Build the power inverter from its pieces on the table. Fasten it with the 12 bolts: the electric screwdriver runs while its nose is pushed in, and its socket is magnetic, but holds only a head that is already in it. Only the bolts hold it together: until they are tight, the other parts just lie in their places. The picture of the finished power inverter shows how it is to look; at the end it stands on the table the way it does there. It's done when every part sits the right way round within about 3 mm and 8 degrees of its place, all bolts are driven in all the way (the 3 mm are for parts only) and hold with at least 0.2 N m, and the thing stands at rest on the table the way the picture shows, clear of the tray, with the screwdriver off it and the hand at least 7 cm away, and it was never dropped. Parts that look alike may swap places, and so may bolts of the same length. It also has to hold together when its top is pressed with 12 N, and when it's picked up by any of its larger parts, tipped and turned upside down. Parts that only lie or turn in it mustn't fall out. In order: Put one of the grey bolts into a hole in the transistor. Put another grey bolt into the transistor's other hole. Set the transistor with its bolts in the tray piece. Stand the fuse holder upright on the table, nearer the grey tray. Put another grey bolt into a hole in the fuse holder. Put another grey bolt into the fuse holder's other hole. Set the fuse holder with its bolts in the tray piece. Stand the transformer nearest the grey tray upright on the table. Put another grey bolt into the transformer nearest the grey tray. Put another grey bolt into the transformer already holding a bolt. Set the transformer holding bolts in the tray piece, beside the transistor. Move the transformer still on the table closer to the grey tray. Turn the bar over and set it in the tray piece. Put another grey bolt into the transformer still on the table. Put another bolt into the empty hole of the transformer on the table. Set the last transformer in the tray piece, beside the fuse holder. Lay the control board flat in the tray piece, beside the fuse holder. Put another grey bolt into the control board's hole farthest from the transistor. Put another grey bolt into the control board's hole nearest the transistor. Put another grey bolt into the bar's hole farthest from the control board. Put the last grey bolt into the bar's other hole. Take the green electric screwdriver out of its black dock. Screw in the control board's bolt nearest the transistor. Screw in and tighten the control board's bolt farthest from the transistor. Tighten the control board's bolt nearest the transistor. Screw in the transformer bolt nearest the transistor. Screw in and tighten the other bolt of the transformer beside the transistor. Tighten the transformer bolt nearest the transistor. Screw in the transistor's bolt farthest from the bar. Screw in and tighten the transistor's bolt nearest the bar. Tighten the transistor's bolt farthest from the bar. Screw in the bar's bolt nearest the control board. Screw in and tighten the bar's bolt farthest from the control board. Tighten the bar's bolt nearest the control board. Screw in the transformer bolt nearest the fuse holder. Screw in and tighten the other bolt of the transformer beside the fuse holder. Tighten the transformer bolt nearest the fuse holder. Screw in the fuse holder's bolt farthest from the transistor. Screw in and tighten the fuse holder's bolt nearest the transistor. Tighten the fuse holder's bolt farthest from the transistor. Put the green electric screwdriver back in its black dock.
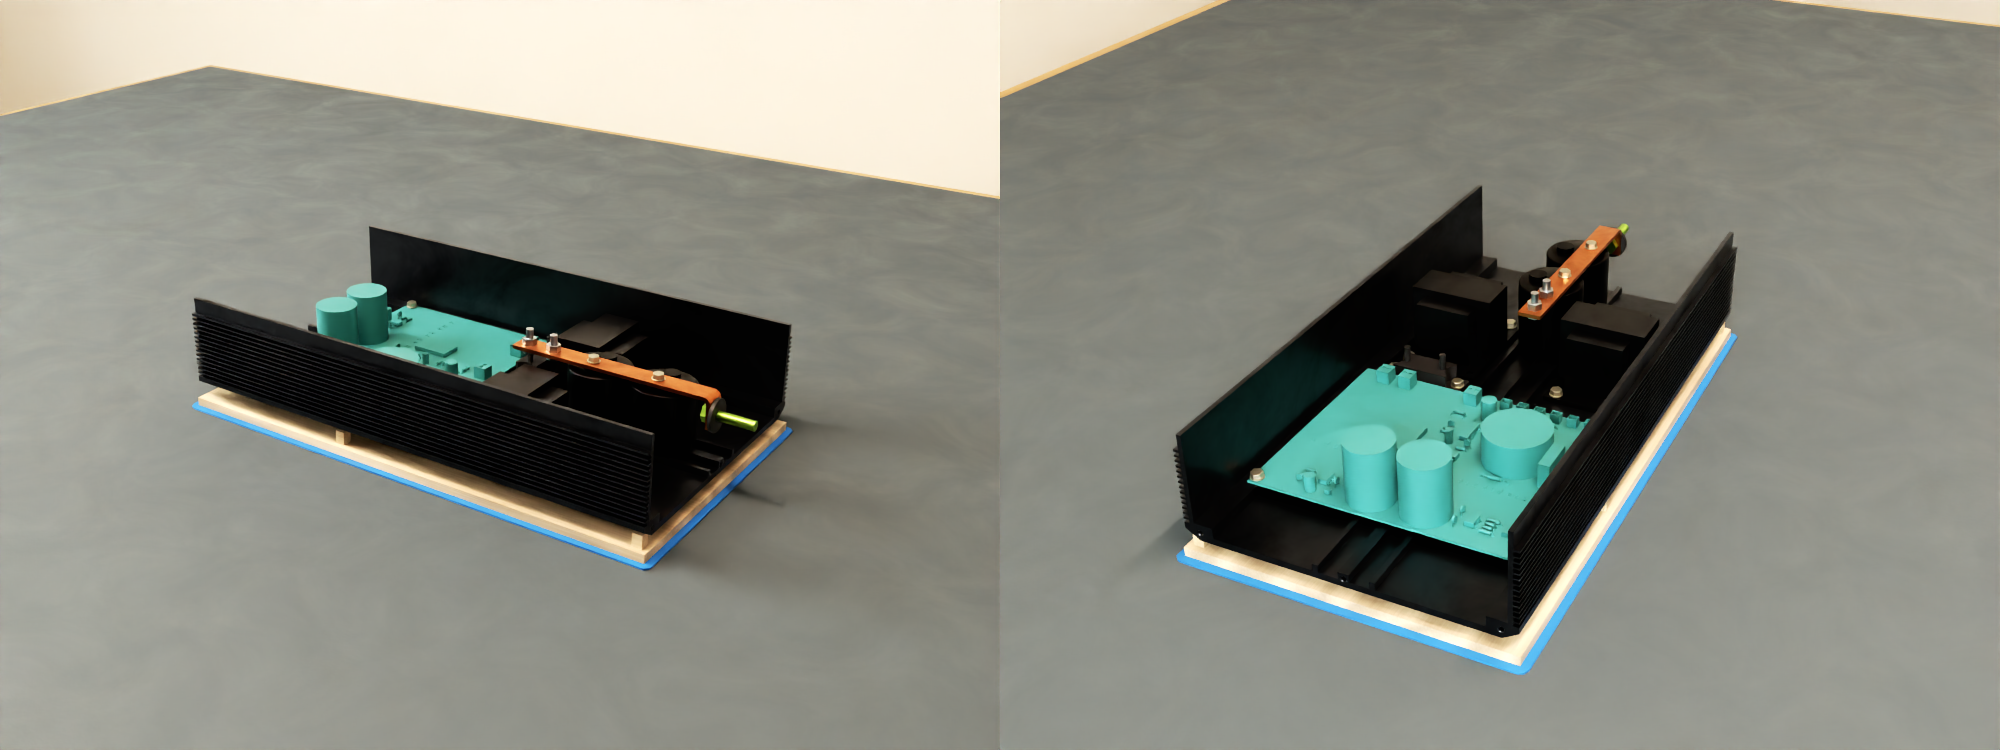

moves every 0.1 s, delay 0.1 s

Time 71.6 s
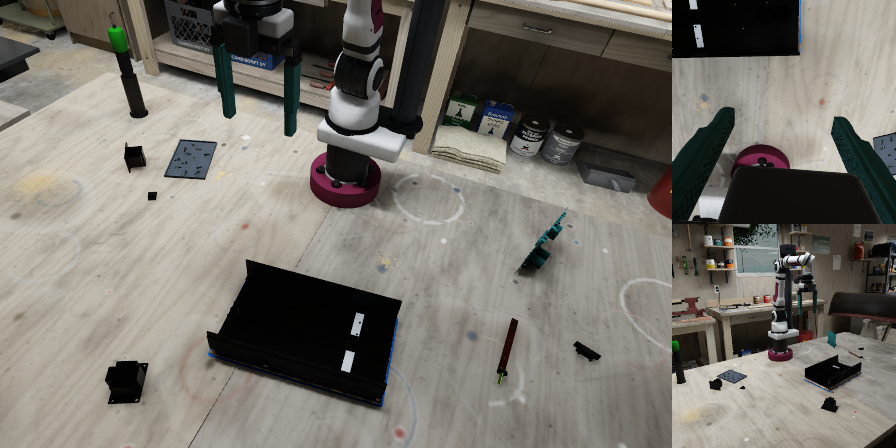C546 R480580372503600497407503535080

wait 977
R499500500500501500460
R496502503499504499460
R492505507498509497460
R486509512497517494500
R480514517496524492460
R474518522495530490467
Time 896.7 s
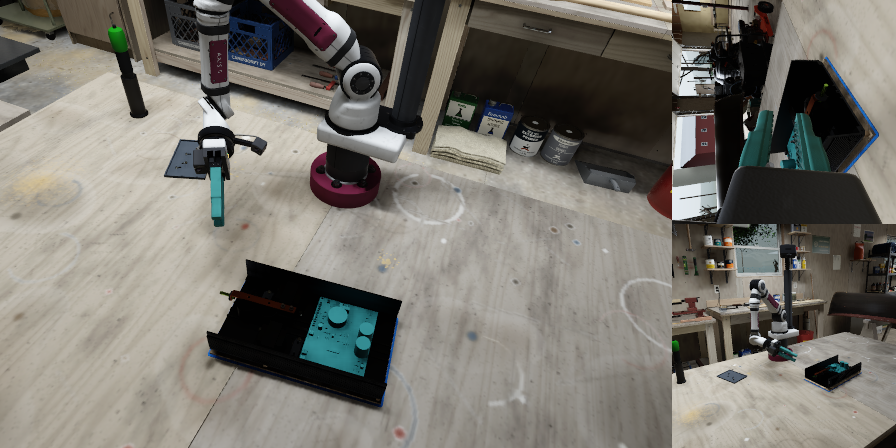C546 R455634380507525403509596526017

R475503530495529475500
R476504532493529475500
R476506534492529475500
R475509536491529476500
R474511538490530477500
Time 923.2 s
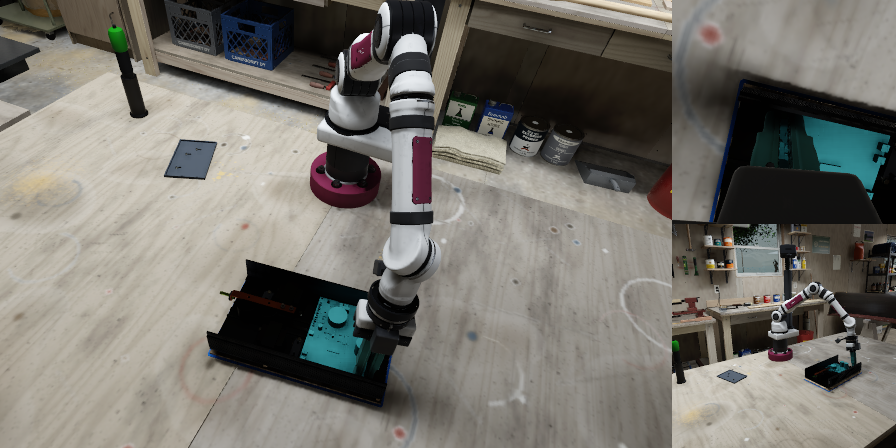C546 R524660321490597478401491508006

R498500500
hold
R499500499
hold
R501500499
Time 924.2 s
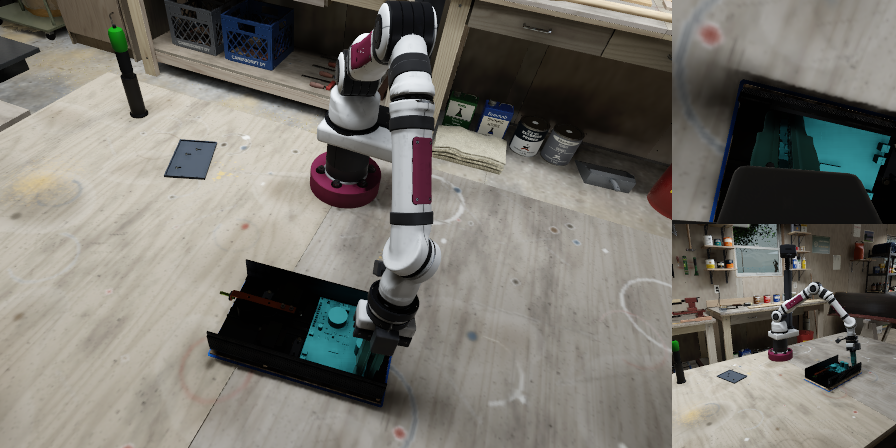C546 R523661321490597478401491508006

R499500499
R500501499
hold
R501500499
hold
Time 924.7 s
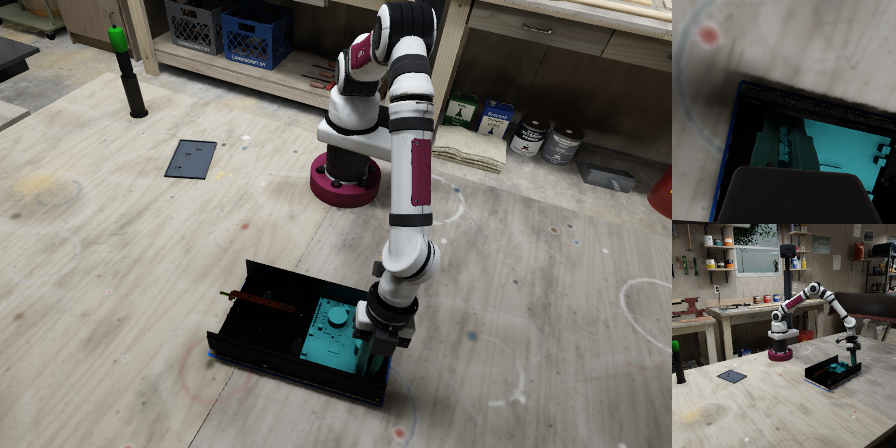C546 R523661321490597479401491508006

R500500500
hold
hold
hold
hold
hold
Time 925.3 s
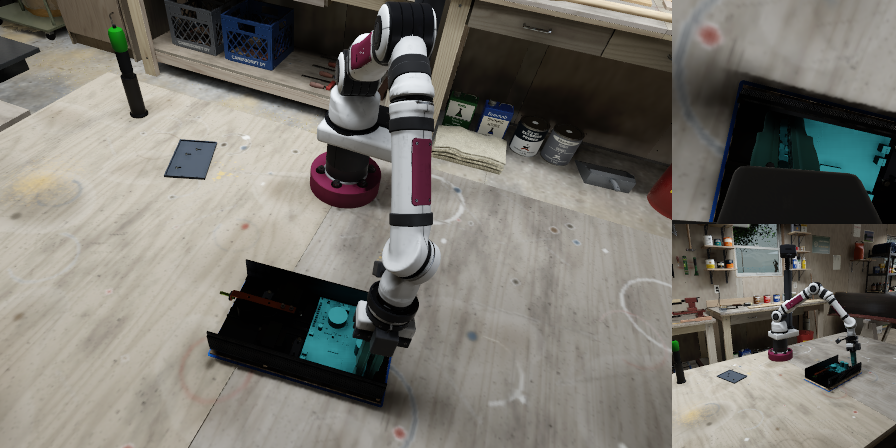C546 R523661321490597478401491508006

hold
hold
hold
hold
hold
hold
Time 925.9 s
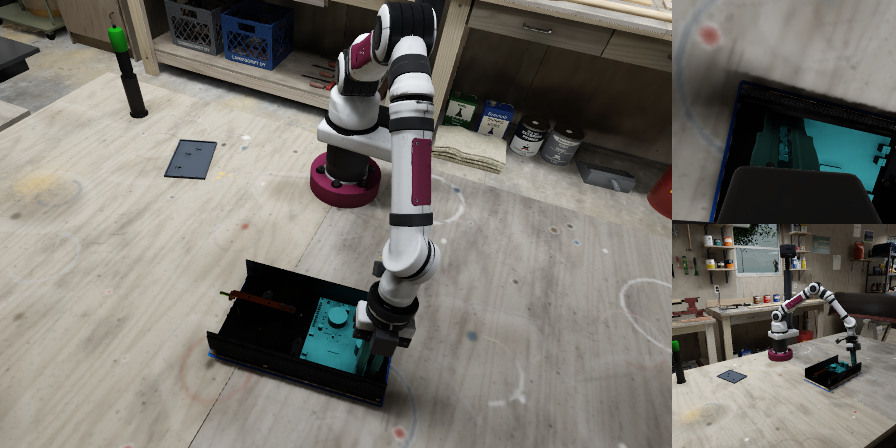C546 R523661321490597478401491508006

hold
hold
hold
hold
hold
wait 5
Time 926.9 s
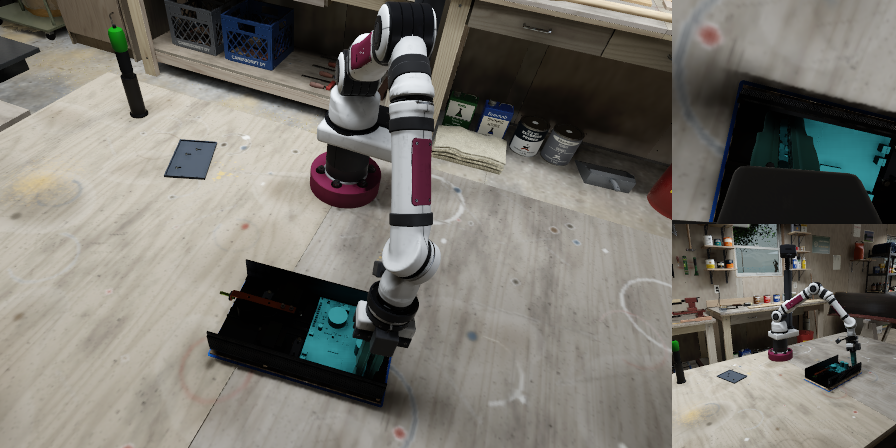C546 R523661321490597478401491508006

hold
hold
R500500500501500500514
R500500500501500500504
hold
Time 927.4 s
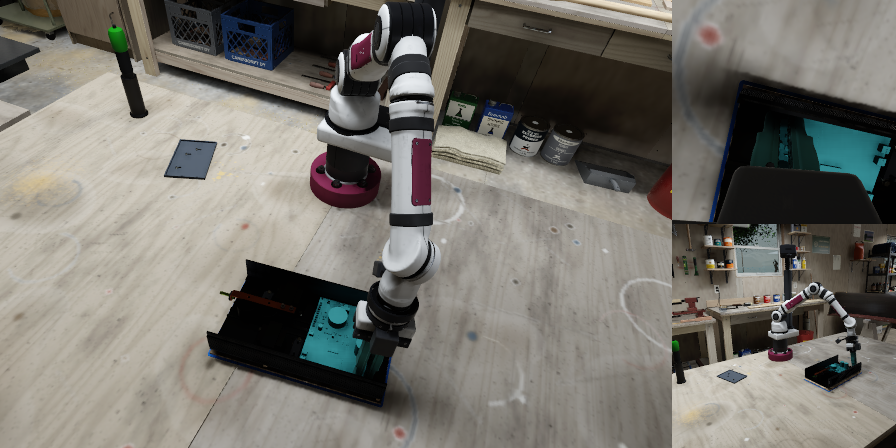C546 R523661321490597479401491508016

hold
hold
hold
hold
hold
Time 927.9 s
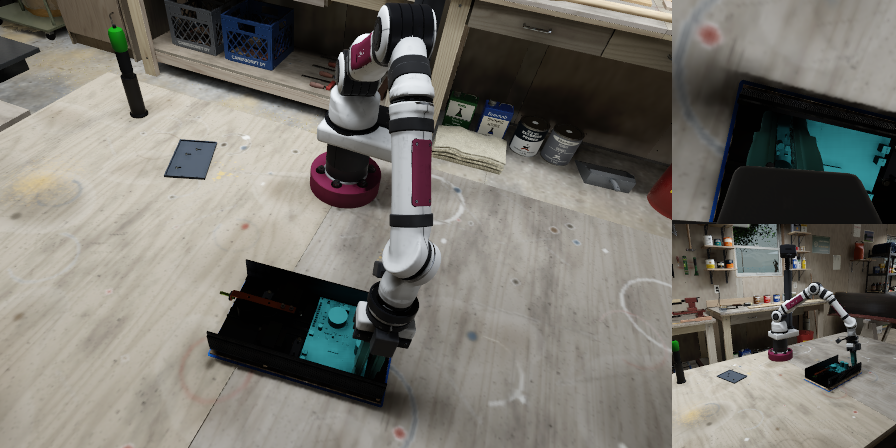C546 R523661321490597479401491508010

hold
hold
hold
hold
hold
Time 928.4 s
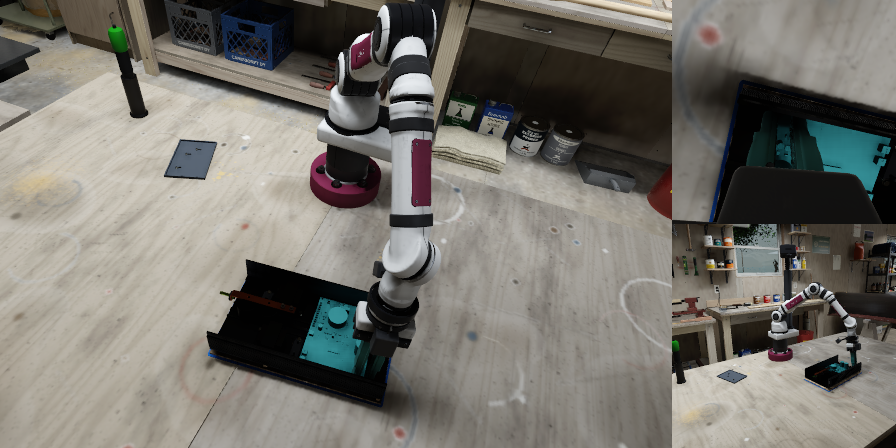C546 R523661321490597479401491508010

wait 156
R499499500
R499496500500500500507
R495491503
R488487507500502500500
R478483513501504500500
R470481518502506500500
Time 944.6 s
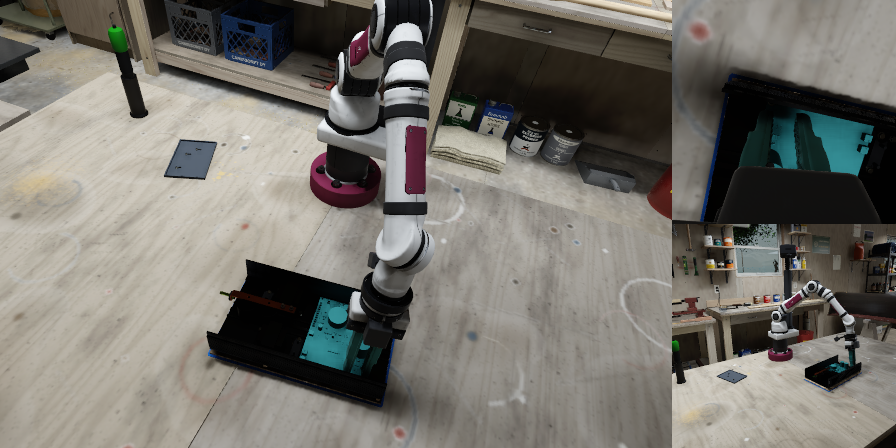C546 R518656324490597480401492511017

R463482523503507500500
R459484527503508500500
R457485530503508500500
R457487531503508500500
R458488532503509500500
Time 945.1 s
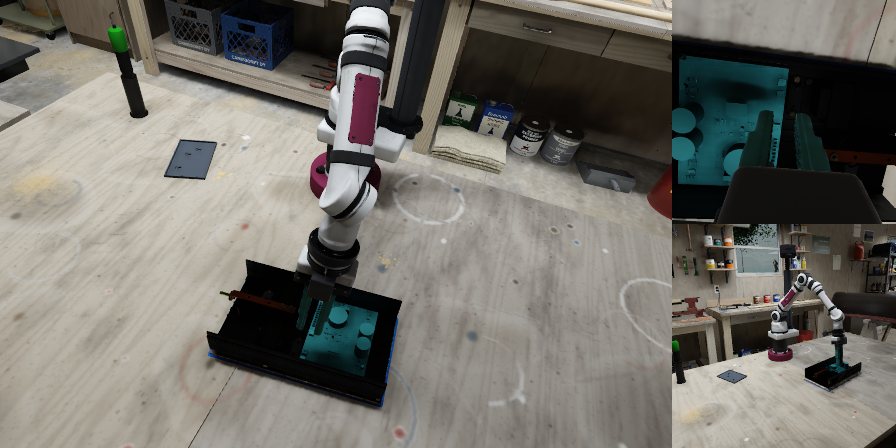C546 R497647338489598484403493523017

R459490533503509500500
R460491535504509500500
R460492537504509500500
R460493538503508499500
R461494538503508499500
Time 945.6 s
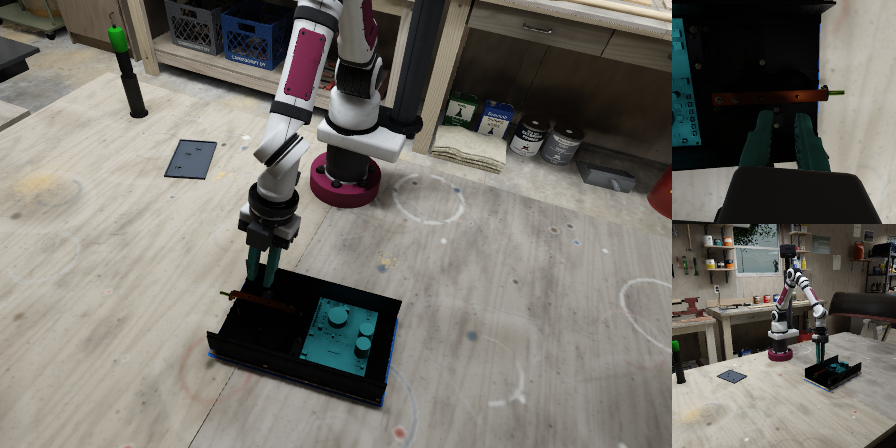C546 R476642357489599490408494538017

R462495539503509500500
R463496540503509500500
R464498541503508499500
R464499541502508499500
R466501542502509499500
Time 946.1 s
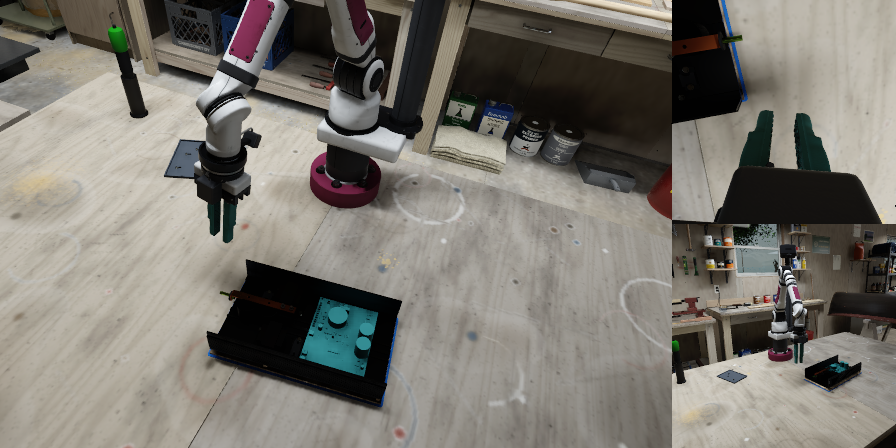C546 R457640378491599494414495551017

R466502543502509499500
R467504544502509499500
R469506545502509499500
R470507546502508499500
R471508546502508498500
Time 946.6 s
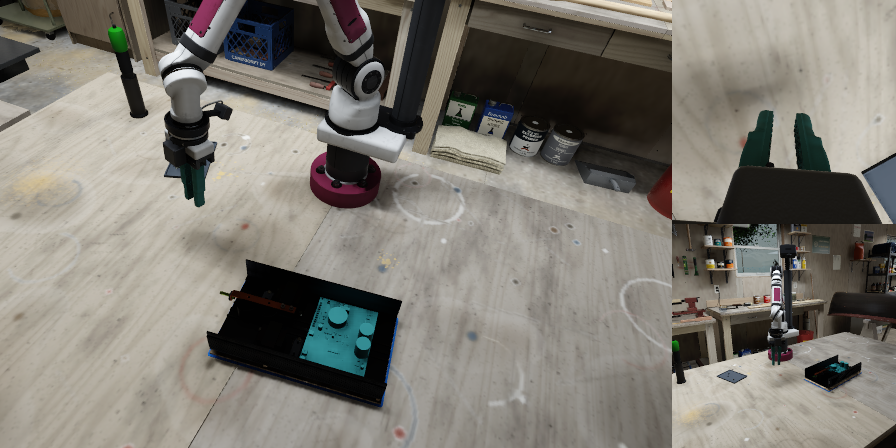C546 R440643401494600496423498564017

R472509546502509498500
R473510546502509499500
R475512546501509499500
R476514547501508499500
R476515547501508499500
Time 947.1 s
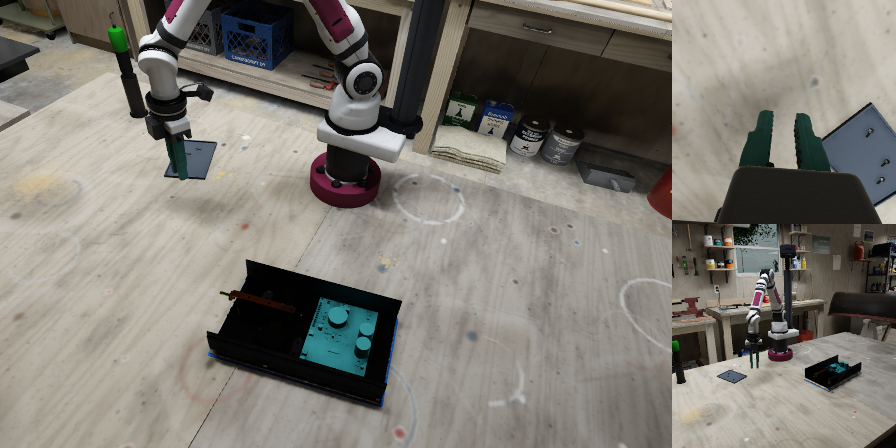C546 R427649426498600497434501575017

R477516546501509499500
R480516544501509499500
R483517539500507499500
R487514530500505499500
R491510520501504500500
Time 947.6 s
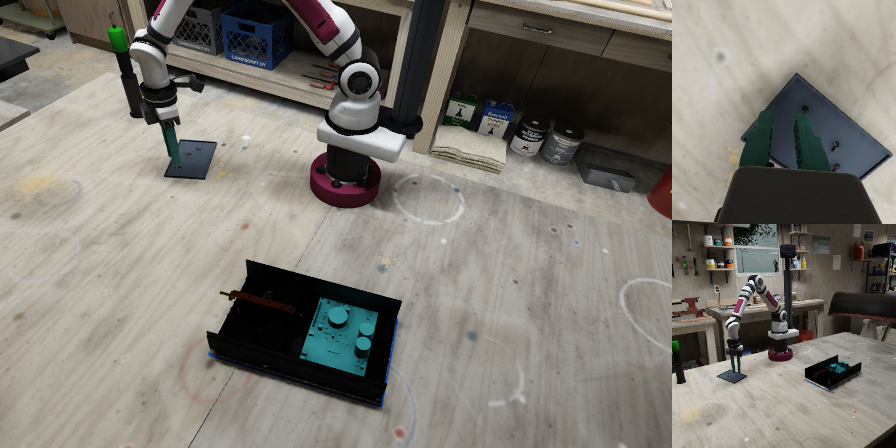C546 R417657446501600496444504583017

R495506511
hold
hold
R500500500500500500500
hold
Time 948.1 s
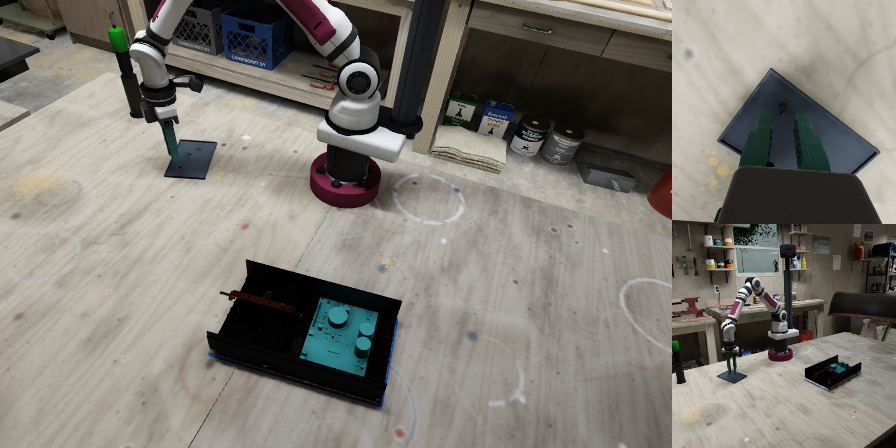C546 R416658449500600497446503584017

hold
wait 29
R500500500500500500496
R500502500
R501504500500501500500
R501507500500502500500
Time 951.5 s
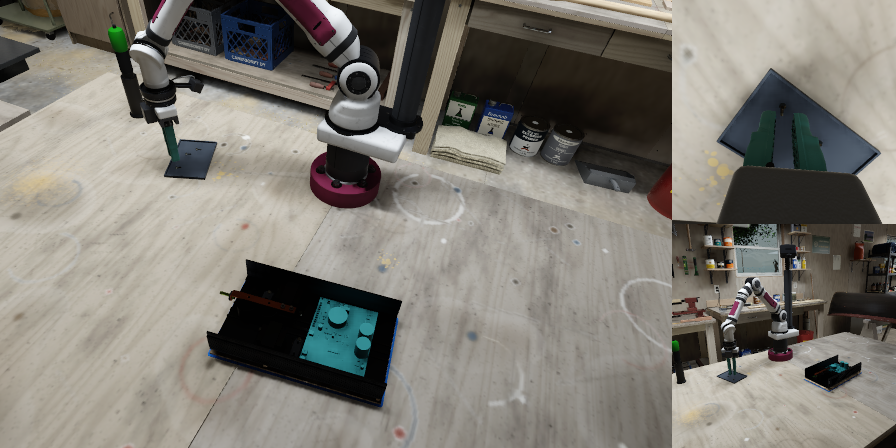C546 R416659449501600497446503584013

R500511500500502500500
R500512499500502500500
R500511499500502500500
R500510500
R500508500
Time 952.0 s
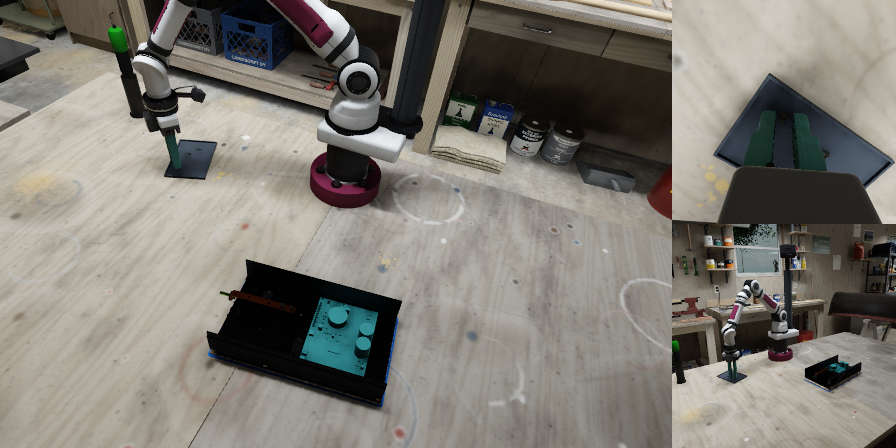C546 R416665449501600497449503586013

R500506500
R500504500
hold
hold
R500500500500500500487
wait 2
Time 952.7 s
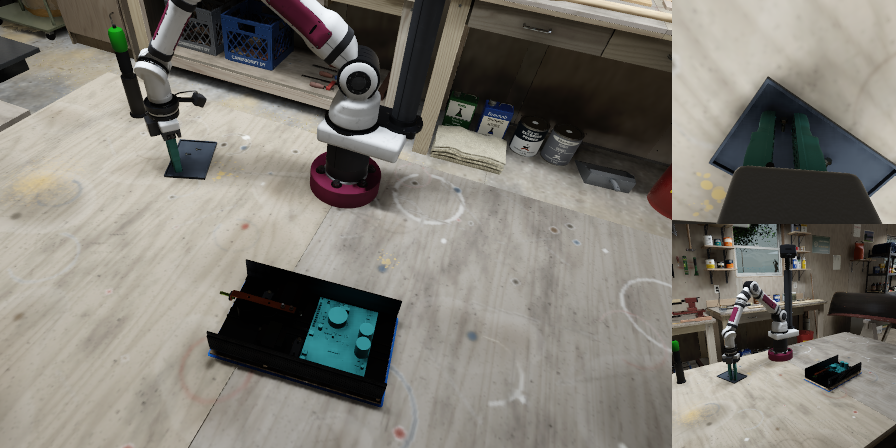C546 R416667449501600497449503586013

hold
hold
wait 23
R500499500
R500498500
R500496500500497500500
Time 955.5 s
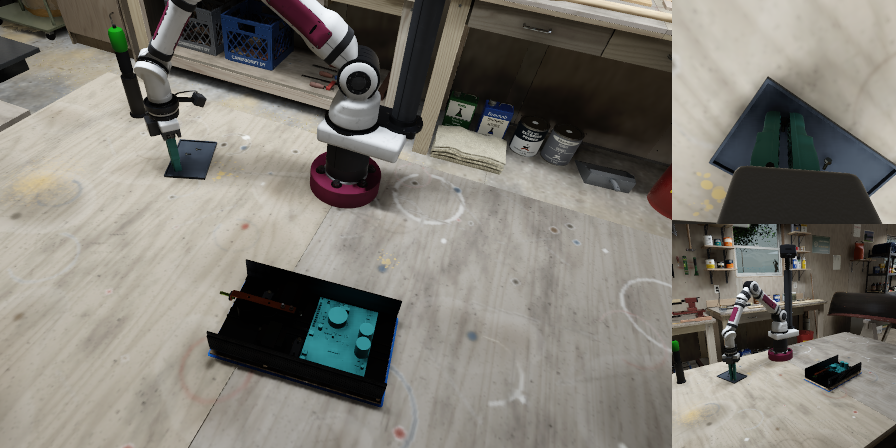C546 R416666449501600497449503586006

R501495499500491500500
R503495499500484500500
R504496499500475500500
R504497498500467500500
R505499498500464500500
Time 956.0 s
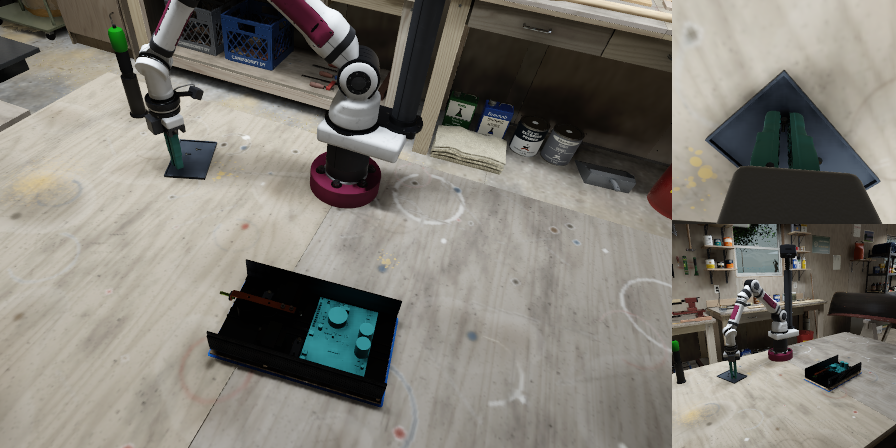C546 R418664449501600497422503562006

R505501498500465500500
R504502499500470500500
R503503499500476500500
R502504500500485500500
R501505500500493500500
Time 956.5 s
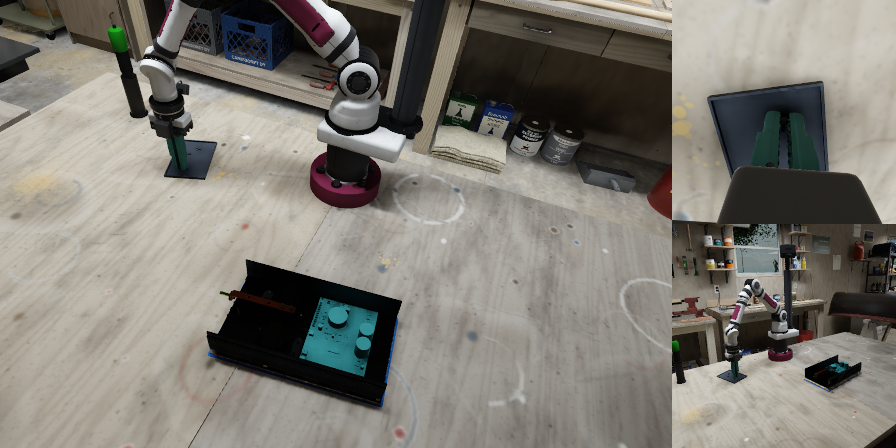C546 R420665448502600498402503518006

R500504500
R500503500500499500514
R500501500500500500507
hold
hold
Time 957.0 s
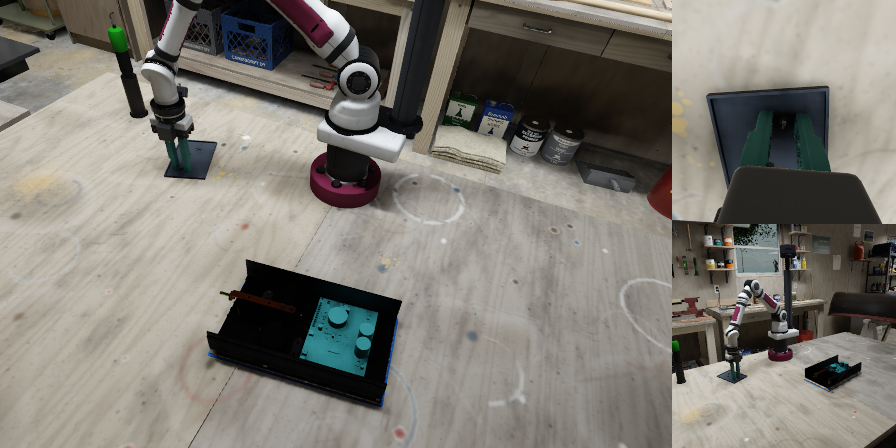C546 R420666448503600498401503515016

hold
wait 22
R500498500
R500495499501499499504
R500493498504498496500
R500492498508496493500
